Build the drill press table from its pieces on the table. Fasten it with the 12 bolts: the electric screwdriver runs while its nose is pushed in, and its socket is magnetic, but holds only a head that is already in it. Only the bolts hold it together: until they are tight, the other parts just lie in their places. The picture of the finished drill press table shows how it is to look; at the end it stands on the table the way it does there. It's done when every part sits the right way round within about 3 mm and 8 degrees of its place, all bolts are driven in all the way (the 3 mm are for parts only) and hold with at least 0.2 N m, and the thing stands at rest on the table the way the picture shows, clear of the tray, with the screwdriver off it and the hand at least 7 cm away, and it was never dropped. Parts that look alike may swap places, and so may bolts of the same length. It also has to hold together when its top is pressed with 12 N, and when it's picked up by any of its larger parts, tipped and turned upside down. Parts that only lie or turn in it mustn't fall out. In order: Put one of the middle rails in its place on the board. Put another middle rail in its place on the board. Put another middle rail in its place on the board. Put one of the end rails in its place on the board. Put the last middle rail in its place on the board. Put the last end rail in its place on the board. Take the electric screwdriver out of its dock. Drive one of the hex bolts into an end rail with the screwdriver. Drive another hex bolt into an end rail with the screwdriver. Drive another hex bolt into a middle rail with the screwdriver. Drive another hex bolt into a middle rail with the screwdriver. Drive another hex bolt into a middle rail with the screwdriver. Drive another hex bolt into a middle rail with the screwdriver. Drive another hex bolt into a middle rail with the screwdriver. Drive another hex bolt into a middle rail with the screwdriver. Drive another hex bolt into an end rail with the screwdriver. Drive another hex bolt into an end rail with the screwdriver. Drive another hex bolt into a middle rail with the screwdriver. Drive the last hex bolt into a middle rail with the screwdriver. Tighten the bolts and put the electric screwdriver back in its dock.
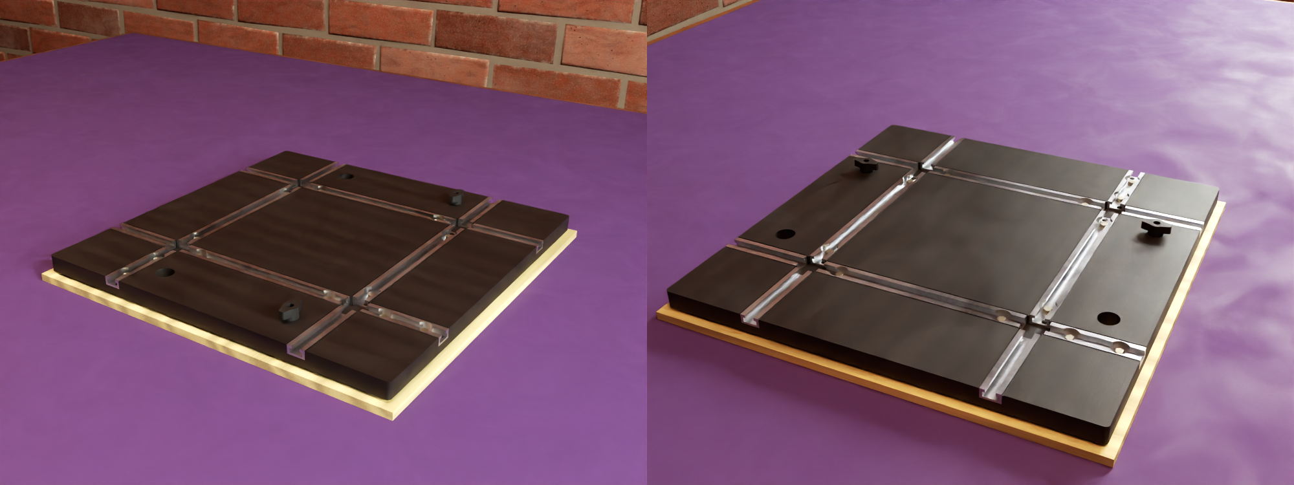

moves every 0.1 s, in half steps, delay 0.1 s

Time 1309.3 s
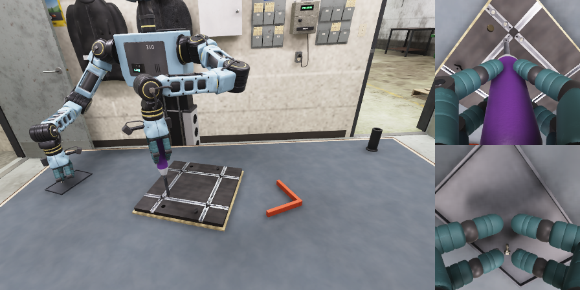C527 R339634447505600505549502413005t519489609i519511609m481511609r481489609e331572523 L451589408500600500456500590008t519513630i519488629m481490629r481511629e514537452

Li503519490m503517491r503483491
Li503519490m503517491r503482491
Li503519490m503517491r503482491
Li503519490m503517491r503482491
Li503519490m503517491r503482491
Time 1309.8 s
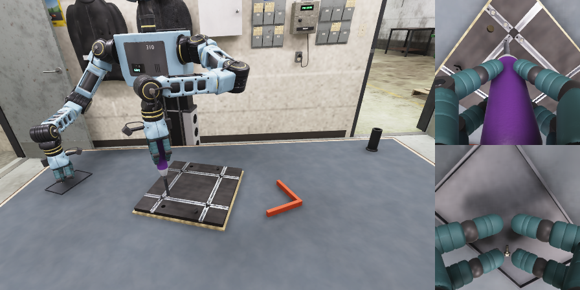C527 R339634447505600504549502413005t519489609i519511609m481511609r481489609e331572523 L451590408500600500456500590008t519513630i519488629m481490629r481511629e514537452

Li503519490m503517491r503482491
R502498502500502500500 Li503519490m503517491r503482491
Li503519490m503517491r503482491
Li503519490m503517491r503482491
Li503519490m503517491r503482491
Li503519490m503517491r503482491
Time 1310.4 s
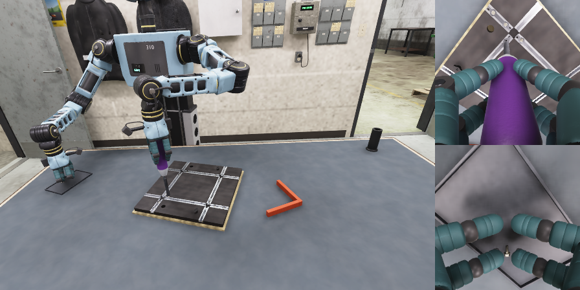C527 R339634447505600505548502413005t519489609i519511609m481511609r481489609e331572522 L451590408500600500456500590008t519513630i519488629m481490629r481511629e514537452

Li503519490m503517491r503482491
Li503519490m503517491r503482491
Li503519490m503517491r503482491
Li503519490m503517491r503482491
Li503519490m503517491r503482491
Li503519490m503517491r503482491
Li503519490m503517491r503482491
Li503519490m503517491r503482491
Li503519490m503517491r503482491
Li503519490m503517491r503482491
Li503519490m503517491r503482491
Li503519490m503517491r503482491
Li503519490m503517491r503482491
Li503519490m503517491r503482491
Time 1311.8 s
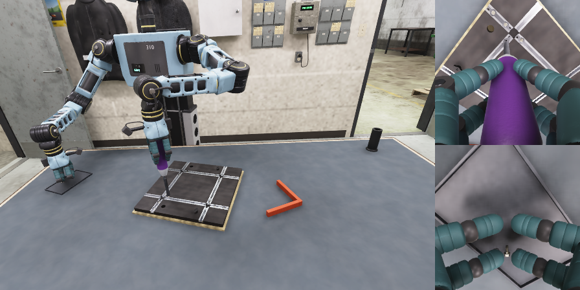C527 R339634447505600505549502413005t519489609i519511609m481511609r481489609e331572522 L451590408500600500456500590008t519513630i519488629m481490629r481511629e514537452

Li503519490m503517491r503482490
Li503519490m503517491r503482490
Li503519490m503517491r503482491
Li503519490m503517491r503482491
Li503519490m503517491r503482491
Li503519490m503517491r503482491
Li503519490m503517491r503482491
